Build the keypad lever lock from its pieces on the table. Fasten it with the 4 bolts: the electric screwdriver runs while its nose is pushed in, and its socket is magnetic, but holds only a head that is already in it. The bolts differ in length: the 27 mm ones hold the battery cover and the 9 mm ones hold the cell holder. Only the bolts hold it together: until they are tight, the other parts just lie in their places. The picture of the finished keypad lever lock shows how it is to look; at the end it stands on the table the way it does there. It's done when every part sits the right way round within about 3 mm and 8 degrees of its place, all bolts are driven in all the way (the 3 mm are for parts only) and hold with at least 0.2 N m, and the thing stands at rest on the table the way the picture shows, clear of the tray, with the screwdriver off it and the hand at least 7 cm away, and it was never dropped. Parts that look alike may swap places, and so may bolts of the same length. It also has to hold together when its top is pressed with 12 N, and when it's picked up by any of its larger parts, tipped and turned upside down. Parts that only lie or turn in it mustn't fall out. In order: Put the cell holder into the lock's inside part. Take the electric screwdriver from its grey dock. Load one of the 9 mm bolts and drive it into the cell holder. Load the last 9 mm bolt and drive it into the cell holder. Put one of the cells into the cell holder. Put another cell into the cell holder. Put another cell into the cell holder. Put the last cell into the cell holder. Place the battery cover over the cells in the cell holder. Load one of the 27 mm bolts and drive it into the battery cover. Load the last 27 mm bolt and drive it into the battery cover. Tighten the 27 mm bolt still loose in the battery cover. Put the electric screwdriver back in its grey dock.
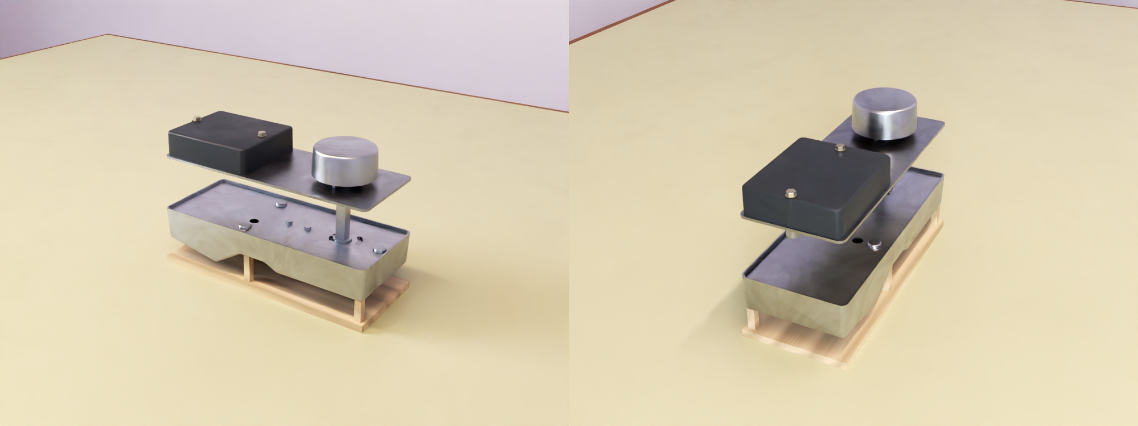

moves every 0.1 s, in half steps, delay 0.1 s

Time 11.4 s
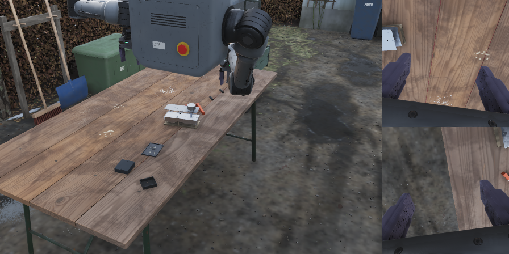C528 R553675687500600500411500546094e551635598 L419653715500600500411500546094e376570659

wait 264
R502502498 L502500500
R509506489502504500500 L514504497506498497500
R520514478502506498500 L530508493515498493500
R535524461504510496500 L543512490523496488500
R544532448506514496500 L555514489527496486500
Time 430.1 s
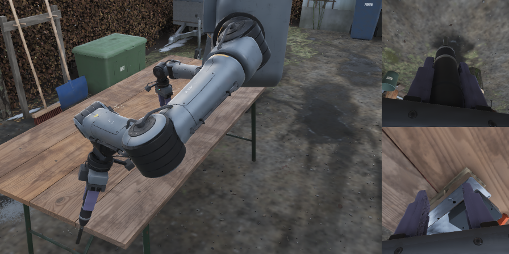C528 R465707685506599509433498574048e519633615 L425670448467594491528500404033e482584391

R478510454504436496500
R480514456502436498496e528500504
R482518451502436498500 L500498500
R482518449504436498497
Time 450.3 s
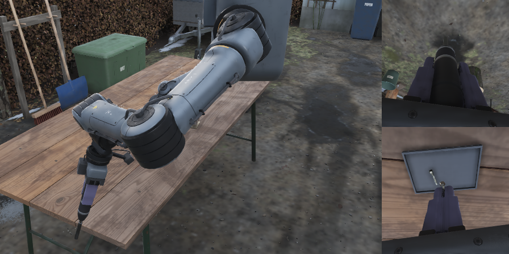C528 R449727632479598504481500402002e532622626 L425663448467594491528500404033e481579391

R500440500e498436498 L500438500e500438502
R500442500e496432494 L500438500e502438502
R502448500e493434489 L500444500e504442504
R500456498e493440485 L498454500e506452503
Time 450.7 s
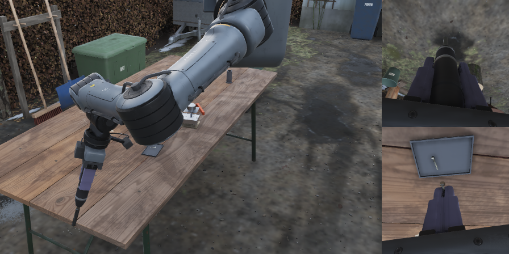C528 R449713633480598504481500402002e532608628 L425648448467594491528501404033e481564390

R500468500e493452485 L500468500e506464503
R500484500e493468485 L500484500
Le506494501
hold
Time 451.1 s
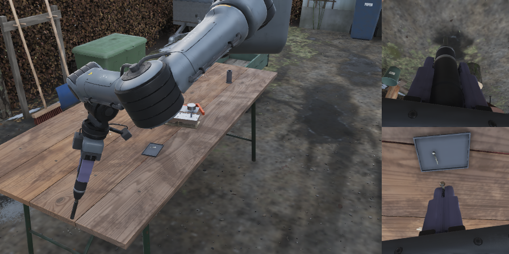C528 R449708633479598504481500402002e532602626 L425644448467594491528500404033e481558391

hold
hold
hold
hold
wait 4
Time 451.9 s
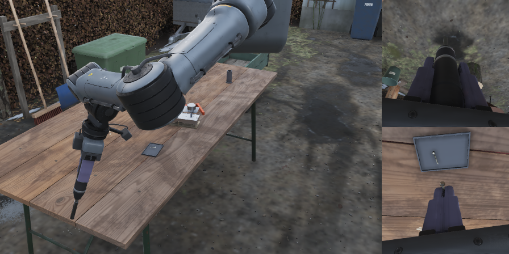C528 R449709633479598504481500402002e532602626 L425644448467594491528500404033e482559391

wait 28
R498498498500498500500
R493494493500490500500 L498494500498502502500
R485490485500476502500 L496492500498504504500
R476484478500462502500 L496492500499506506500
R472480472500450502500 L494494503499508506500
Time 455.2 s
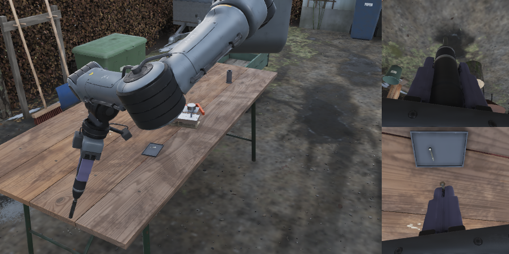C528 R447707630478598501494500400002e531602627 L424644448465593491526500403033e482559391

R467476467498442504500 L492494505499508506500
R463472463498436504500 L493492507499510508500
R465474461498434502500 L493492509499510508500
R467474461498434502500 L493494509499512506500
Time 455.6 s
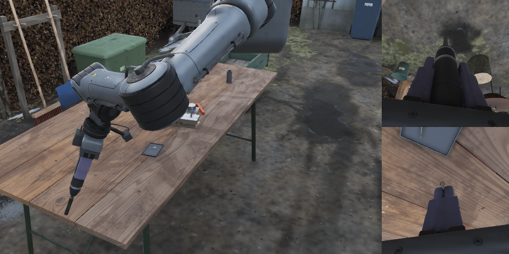C528 R440702623477597491539500408002e524598631 L423643449460591492519500402033e483559390

R467474461498434500500 L491496513500512504500
R468476459498434500500 L491496515500512504500
R468474459498434500500 L491496517500514504500
R471474460500434500500 L494498519500514504500
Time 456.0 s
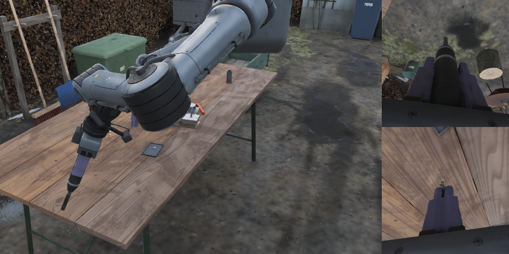C528 R433696614484597479578500438002e513595633 L421642452456590496510500400033e484559389

R471476462502434504500 L494498523500512502500
R469478465503436508500 L494498525500512502500
R467484469506440518500 L494498525500514500500
R461490471508442527500 L494500525498514498500
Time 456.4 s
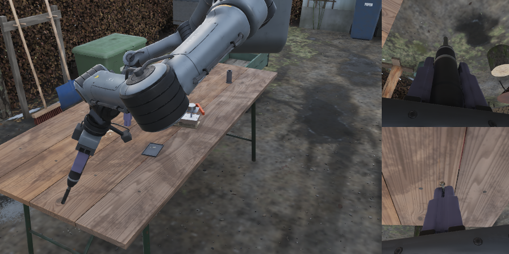C528 R426691606491597475598505483002e500592631 L420642457455589500500500400033e483559390

R461494471511444533500 L494500527500512498500
R458494474511446535500 L496500526500512498500
R457496472509446537500 L498500526500512496500
R457498470509446537500 L499500530499510494500e474498520
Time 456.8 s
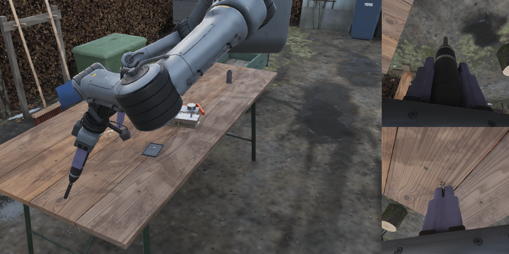C528 R418690600478595476592528526002e499591632 L419643463457590504490500401033e480560393

R459496469509446537500 L499498530499510492500
R459494465509446537500 L500498528497510492500
R464494459509446539500 L502500528497510492500
R472498450509448539500 L501500530497508490500
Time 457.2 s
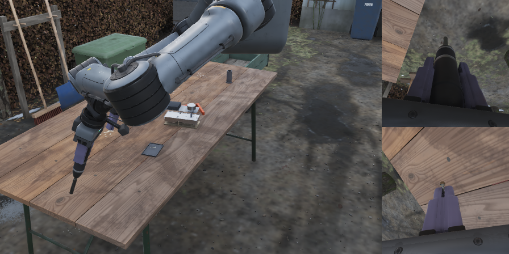C528 R409689592463588470562548562002e498591632 L419643469463593506482500402033e475561397

R479500440512450541500 L498500528497508490500
R484500427512450543500 L498500528497508490500
R496506412510454541500 L502504528497508490500
R506510403508460542500 L502504528497508490500
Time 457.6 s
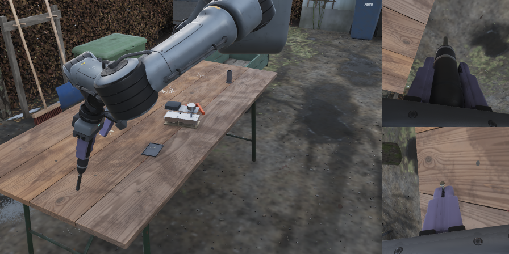C528 R405689578450577460518554582002e497592630 L419644476471596506476499403033e469561404

R514510402507466538500 L502504528497506490500
R518510406507472536500 L500502528497506490500
R518508406505474534500 L503502530497506490500e473492536
R522508402505474534500 L502502528497506488500
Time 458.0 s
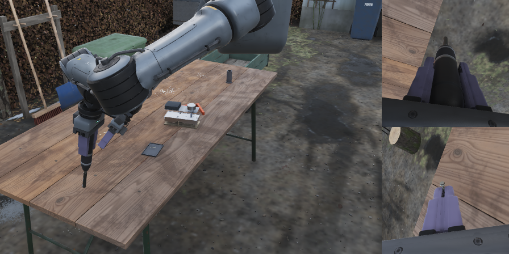C528 R408691557442564450482550585002e499598624 L419645482479598506471499404033e464562411

R522508402505474534500 L502504526495508488500e473486538
R522510404507474534500 L502504526495508490500e473484538
R520510406507474534500 L502504526497506490500e475484538
R522510406505474532500 L502502526497506490500
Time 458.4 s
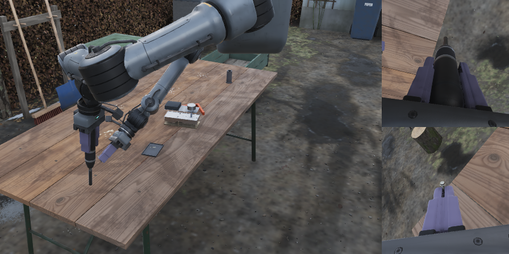C528 R412693535438551440453537580002e499604613 L420647488488599503466499406033e458560420

R522508406505474532500 L500500526497506490500e479486540
R522508404507474534500 L502502526497506490500
R522506402507474534500 L500502522497506492500e483486538
R522504406505474530500 L502502518497504492500
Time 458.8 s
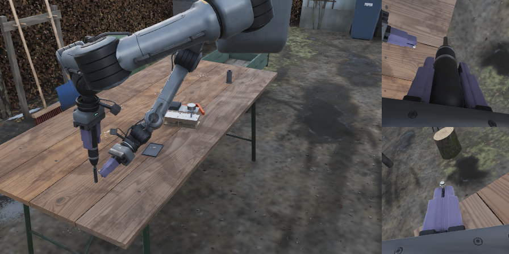C528 R418695514440538430431519569002e497608598 L421647494495600502461500408033e453557428

R517504418504478526500 L499504514497502494500e488488525
R514506435504482522500 L501506510500502496500e490488519
R512504455503488516500 L501506506
R506502473503492510500 L498506500e495488506
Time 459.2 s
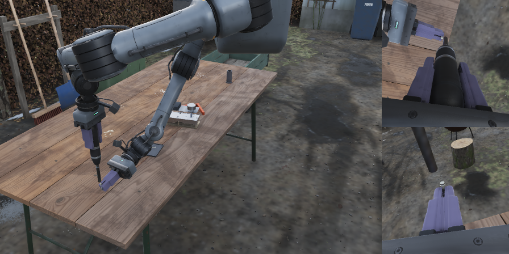C528 R421696498445529421418503558002e494610580 L421649497500600501459500409033e451555434

R501502490
L498500500e496488504
Re502498498
L500498500
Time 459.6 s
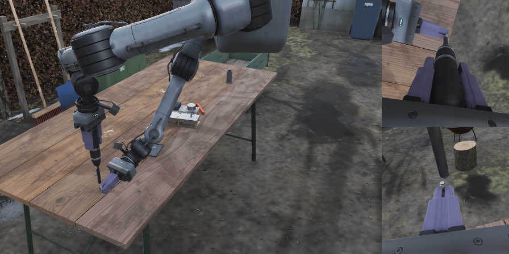C528 R422696495447528420417500556002e494609575 L421650496500600501460500409033e450553435

R500500502
hold
hold
hold
B500499499
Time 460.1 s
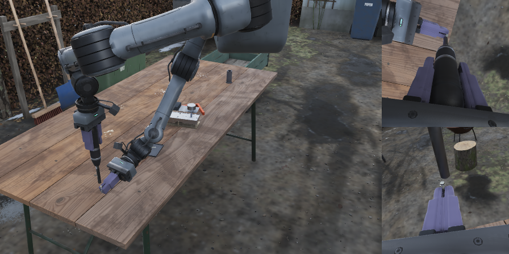C528 R422696495446529420417500556002e494610576 L421650496500600501460501409033e450553435

B501495494
B501489486
B502482477
B503476469
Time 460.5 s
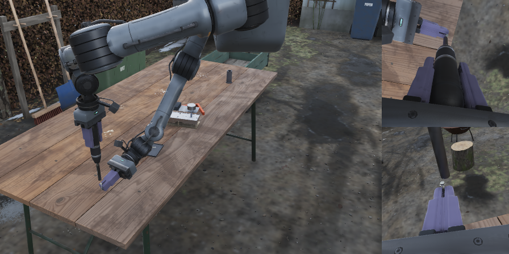C528 R421696502444528422419500558002e495610579 L420650503500600501457500410033e448553439

B504470461
B504464453
B504458446
B504453441
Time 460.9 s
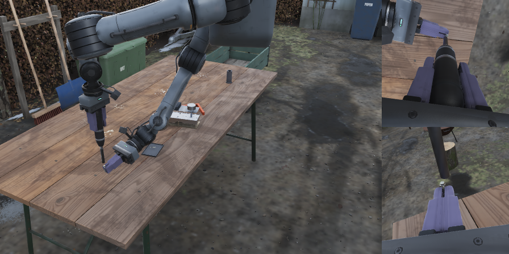C528 R418696531435528430427500568002e501610596 L417650532500600501446500416033e438553463

B504449436
B504446430
B504443426
B504440423
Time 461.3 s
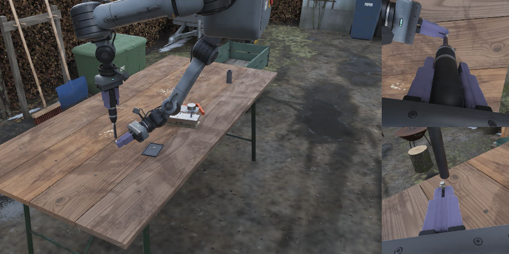C528 R422696578422529444442500581002e516609624 L422650580500600501430501429033e428553506

B504438421
B504437419
B504437418
B504437419
